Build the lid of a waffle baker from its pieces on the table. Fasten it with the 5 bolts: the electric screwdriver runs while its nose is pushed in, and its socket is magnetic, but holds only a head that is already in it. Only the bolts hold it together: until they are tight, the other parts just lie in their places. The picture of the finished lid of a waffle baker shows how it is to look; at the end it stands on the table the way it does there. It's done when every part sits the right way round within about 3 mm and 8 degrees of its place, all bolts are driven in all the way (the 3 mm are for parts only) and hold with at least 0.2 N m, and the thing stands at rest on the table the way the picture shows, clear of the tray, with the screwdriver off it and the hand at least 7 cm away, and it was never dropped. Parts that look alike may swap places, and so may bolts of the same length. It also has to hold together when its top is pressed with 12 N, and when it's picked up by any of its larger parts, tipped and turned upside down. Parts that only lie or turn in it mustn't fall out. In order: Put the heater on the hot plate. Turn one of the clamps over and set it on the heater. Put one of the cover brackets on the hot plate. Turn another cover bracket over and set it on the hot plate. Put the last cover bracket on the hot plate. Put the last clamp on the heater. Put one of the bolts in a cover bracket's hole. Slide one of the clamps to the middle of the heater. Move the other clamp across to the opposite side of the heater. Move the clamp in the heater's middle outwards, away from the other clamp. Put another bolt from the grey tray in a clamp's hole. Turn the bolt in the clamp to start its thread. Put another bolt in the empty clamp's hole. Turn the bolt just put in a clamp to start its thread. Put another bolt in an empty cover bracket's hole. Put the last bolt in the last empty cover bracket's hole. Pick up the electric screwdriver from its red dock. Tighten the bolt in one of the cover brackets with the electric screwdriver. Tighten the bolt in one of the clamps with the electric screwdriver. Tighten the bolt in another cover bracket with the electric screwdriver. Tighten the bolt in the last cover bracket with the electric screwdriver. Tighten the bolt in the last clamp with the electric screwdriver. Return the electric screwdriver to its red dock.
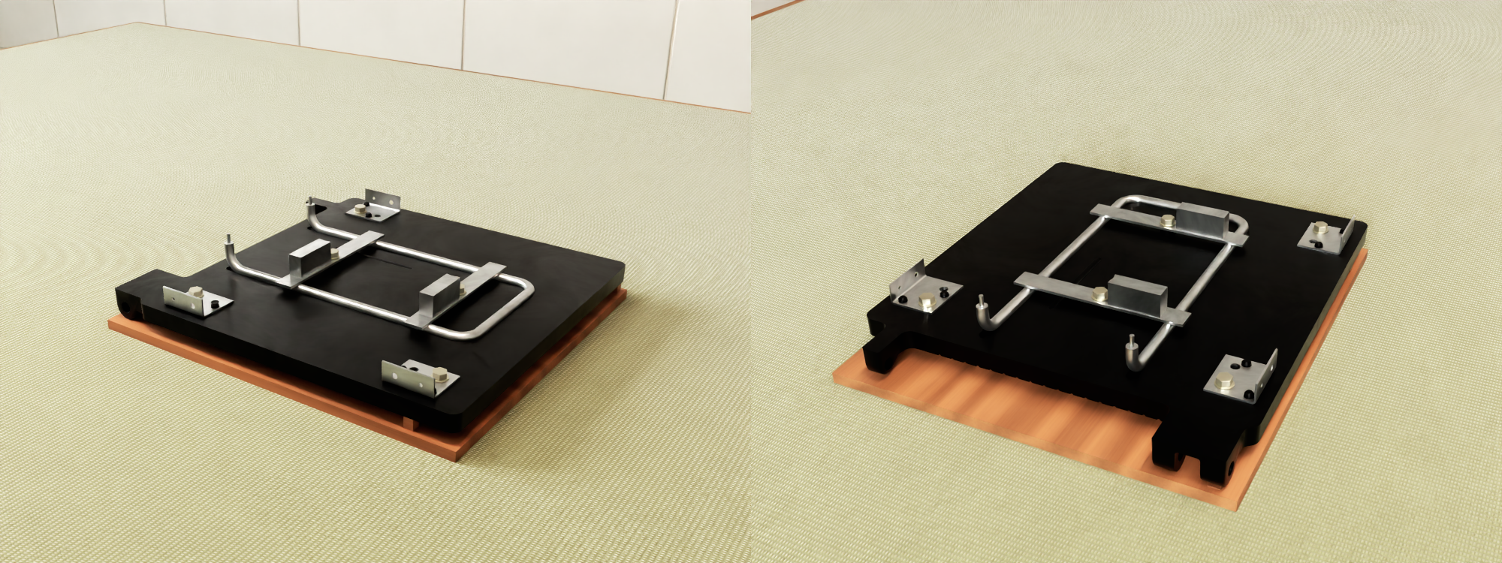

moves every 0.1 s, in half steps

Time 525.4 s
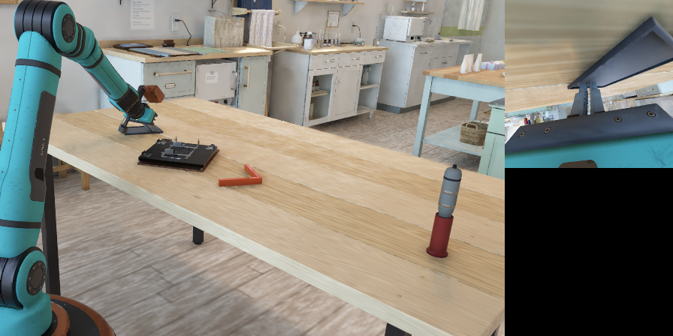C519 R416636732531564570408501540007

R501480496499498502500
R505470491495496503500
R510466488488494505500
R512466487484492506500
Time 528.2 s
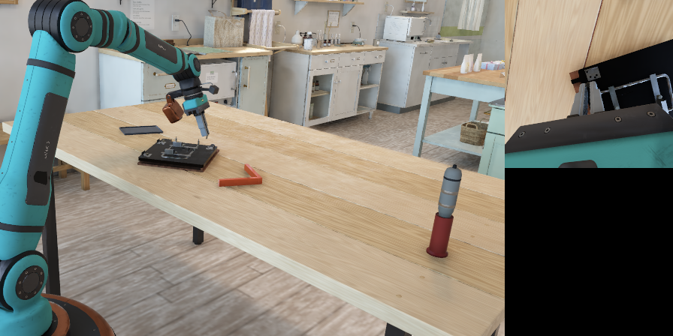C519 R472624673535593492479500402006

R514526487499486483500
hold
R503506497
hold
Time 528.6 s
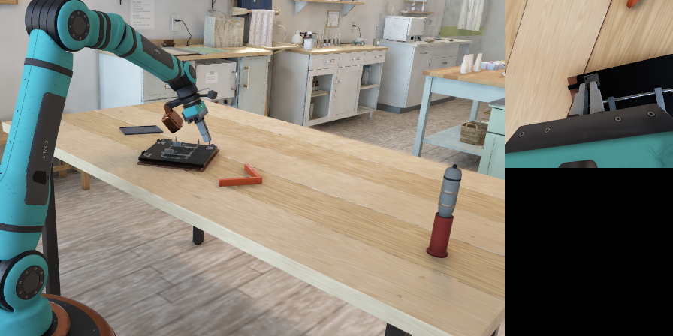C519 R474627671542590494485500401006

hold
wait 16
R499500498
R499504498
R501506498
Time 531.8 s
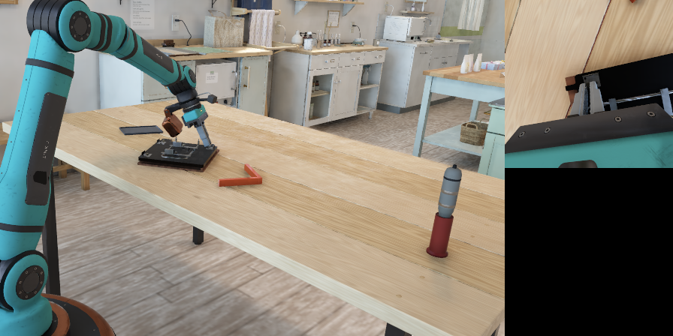C519 R474631671542590494485500401006

R501500498
R501500498
R501502498
hold
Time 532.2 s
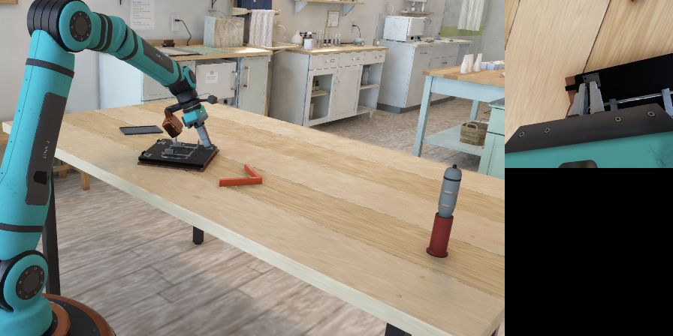C519 R474631671542590494485500401006

R501498498
hold
hold
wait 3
R501498498500500500514
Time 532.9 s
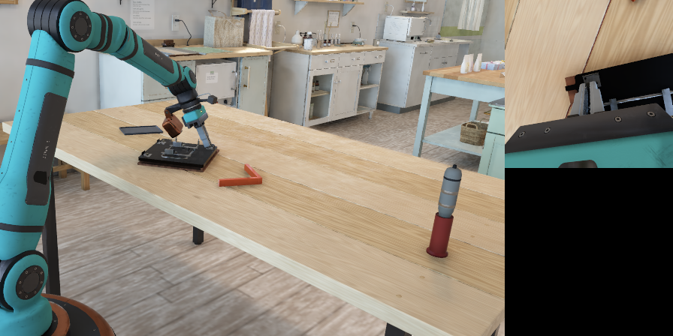C519 R474631671542590494485500401006

R501498498500500500507
hold
hold
R499496498
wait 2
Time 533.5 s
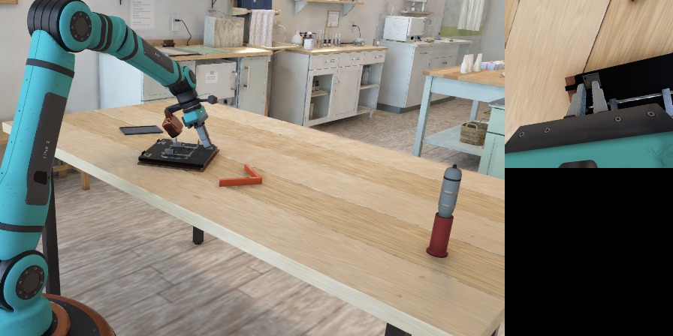C519 R474631671542590494485500401013

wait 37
R501486498
R499470498
R499454498
R499446498
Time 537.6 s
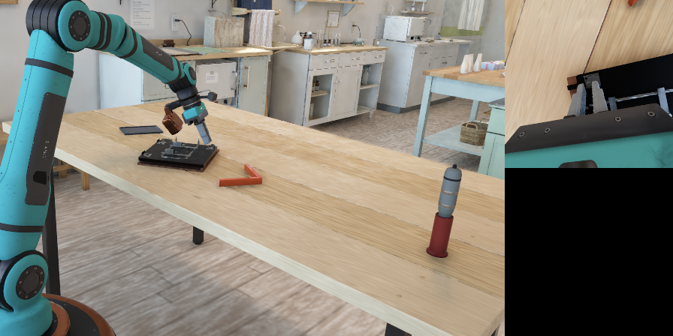C519 R474629671542590494485500401013

R501450498
R502458499
R502474499
R501486498
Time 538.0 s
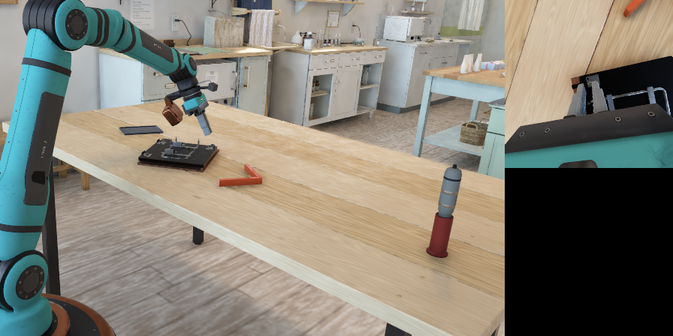C519 R474620671542590494485500401013

hold
hold
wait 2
B500496500
B500485500
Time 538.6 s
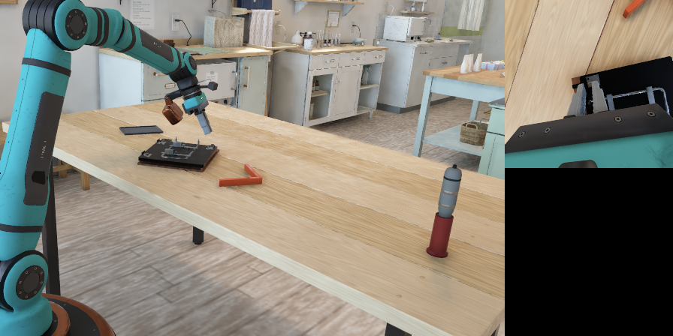C519 R474620671542590494485500401013

B500469501
B500458501
B500458501
B500468500
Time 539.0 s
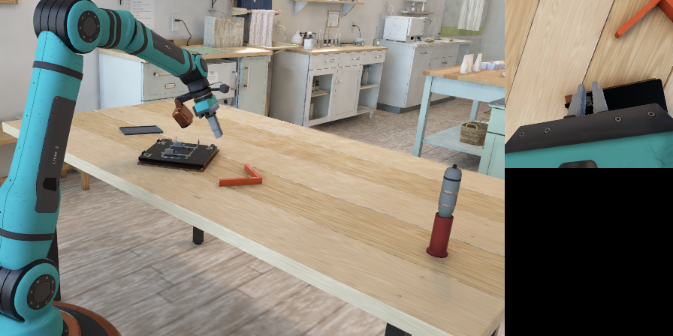C519 R484620663542590494485500401013

hold
hold
hold
hold
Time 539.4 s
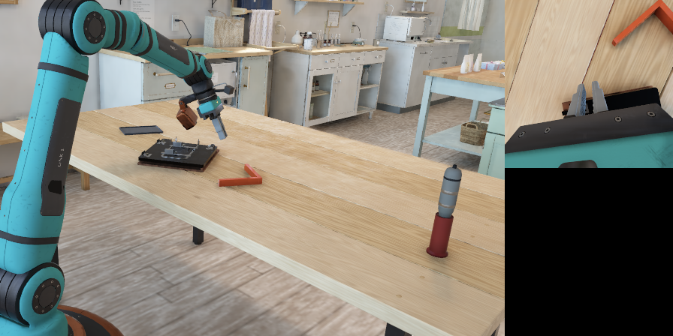C519 R488620659542590494485500401013

hold
hold
hold
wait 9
R507488490501502502500
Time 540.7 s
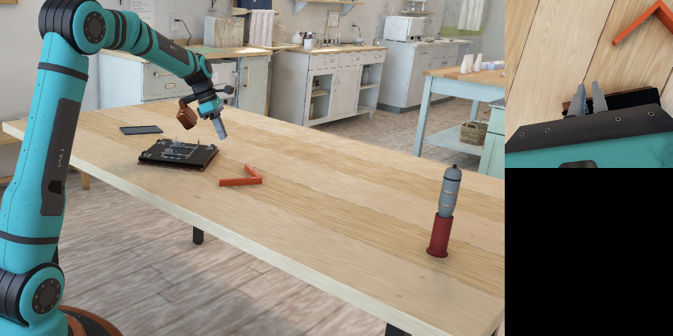C519 R488620659542590494485500401013

R517476478502504509504
R535462458503506513500
R550456439502508515500
R566458421503512513500
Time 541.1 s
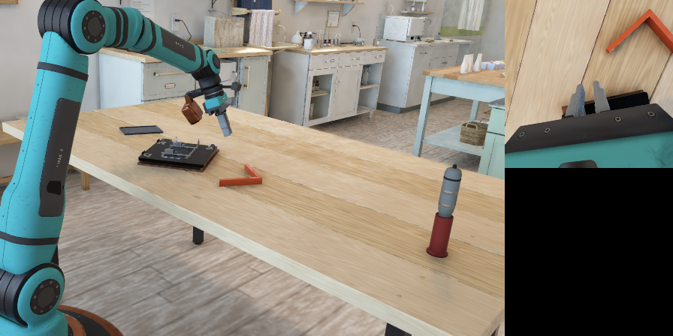C519 R493615653536593494482500402017

R576466409503514511503
R581470404502516509500
R584474403502516507503
R582474407502516507500
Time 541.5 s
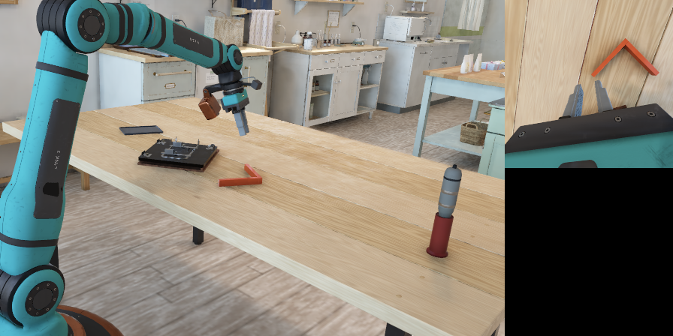C519 R506610637530595492473501404023

R581474406502516507503
R582472407500516506500
R583472405500516506503
R584472403501516504500
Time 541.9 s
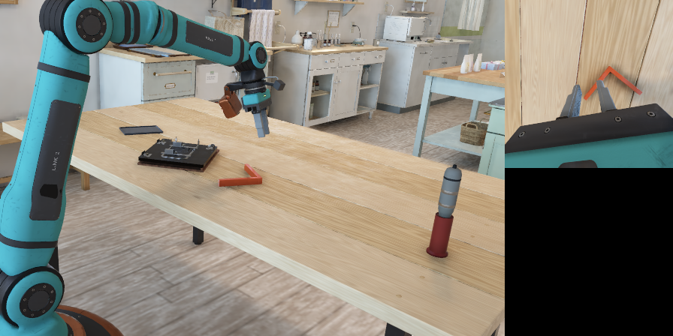C519 R521606621524597491464500407029

R580470400503516505503
R580470402503516505500
R582470403503516505503
R583472405503516505500
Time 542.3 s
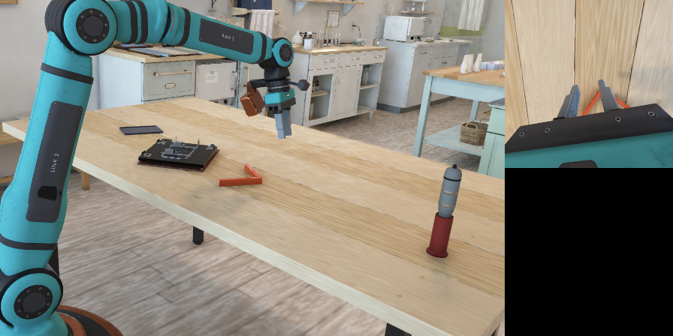C519 R535601604520598491455501410035

R583470405503516505503
R582470407503514505500
R584472407503514505500
R584474407503516505500
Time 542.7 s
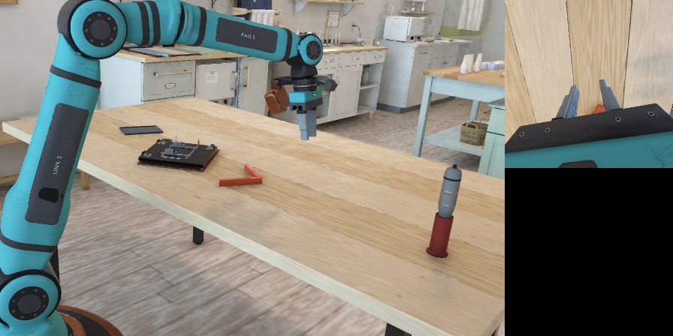C519 R550596587515598492448501415038

R583472405503516505506
R579472406503516505500
R579472406503514505500
R578472408503516505500
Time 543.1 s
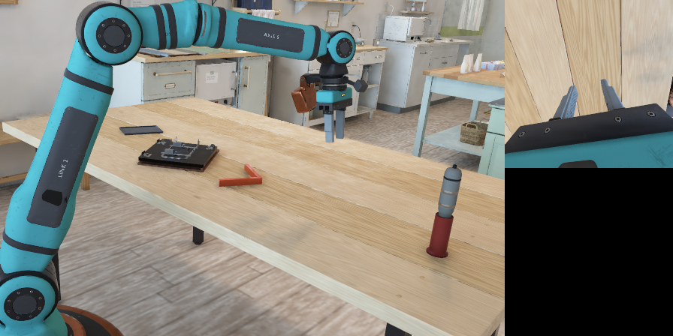C519 R565592571511599493440501420044

R581472406503516505505
R581470406503516505500
R583468405503516503503
R582470407503514503500
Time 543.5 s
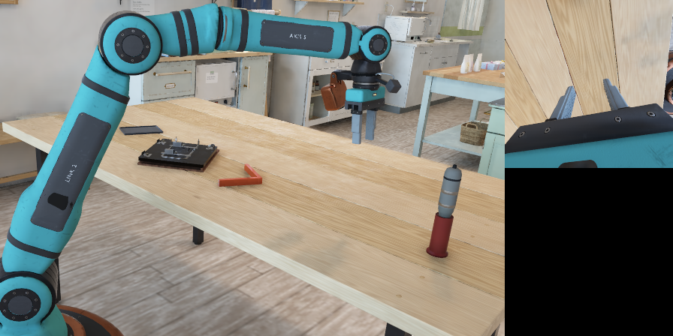C519 R578588556507600494433500426052

R582474409503514503503
R579474410503514505500
R578474408503516505503
R578474408505516504500
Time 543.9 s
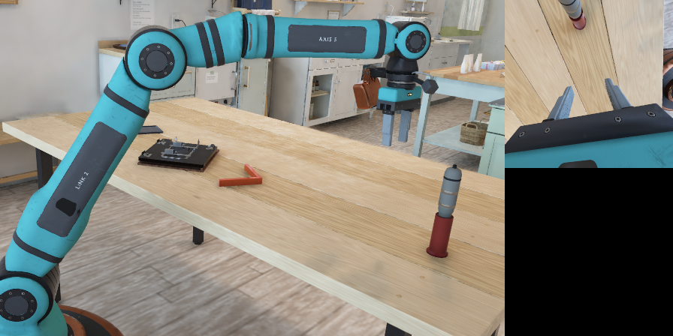C519 R594582538503600496426500433058

R580474408505516504500
R577474412503514503500
R570478414503514503503
R559486425501512502500
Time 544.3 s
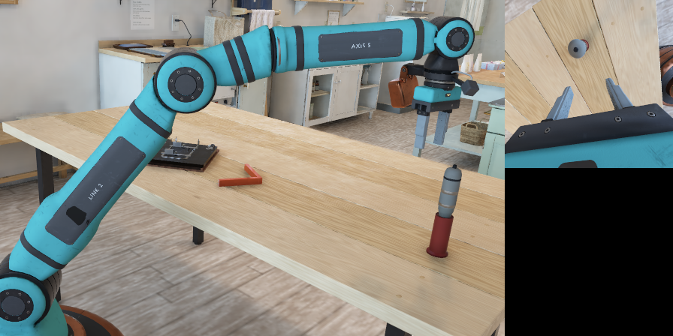C519 R608578522501600499420500440061

R546494440502510501500
R534502460502508501500
R522508473500506500500
R513508485500504500500
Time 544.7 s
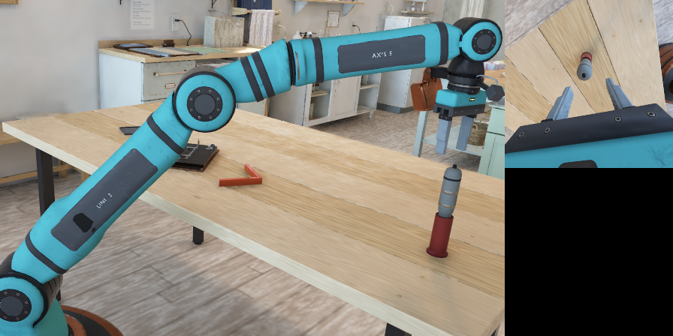C519 R616579514500600501417500444061

hold
hold
hold
hold
hold
hold
R496496499
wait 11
R500502500
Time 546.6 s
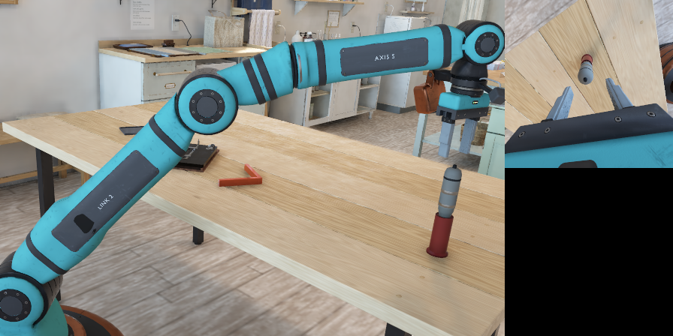C519 R616580513500600501416500445061

R506514500
R512532501500500500497
R510550501
R506562502500500500496
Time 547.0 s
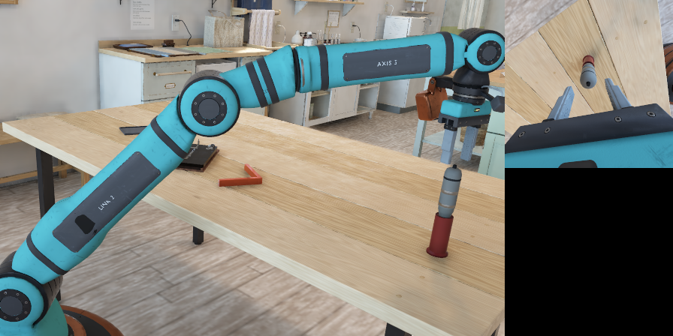C519 R618583513500600501416500445058

R499568502
R497568503500500500497
R498564501
R496554501
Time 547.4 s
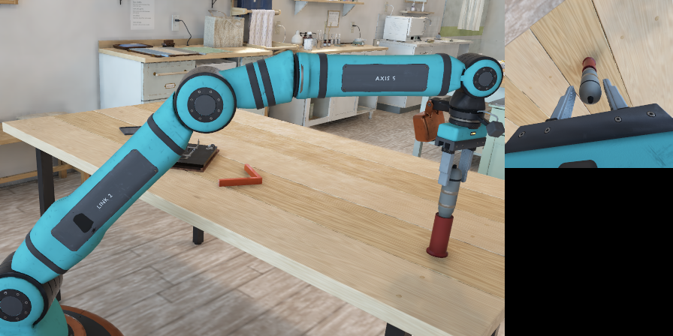C519 R619597513499600500416500445052

R494540498
R494526498501500498500
hold
R498502501501500498503
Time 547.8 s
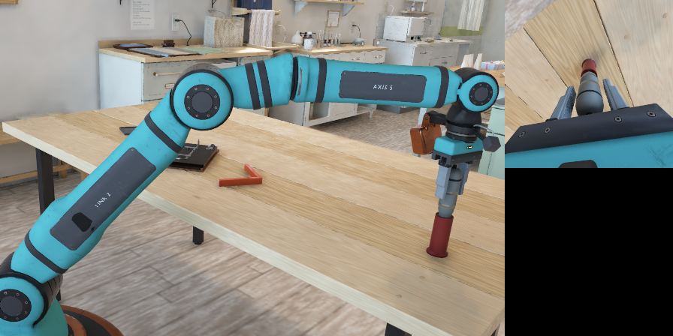C519 R618604513500600501416500445052

R498498501
R498496501500500500460
R498496499500500500460
R498496499500500500460
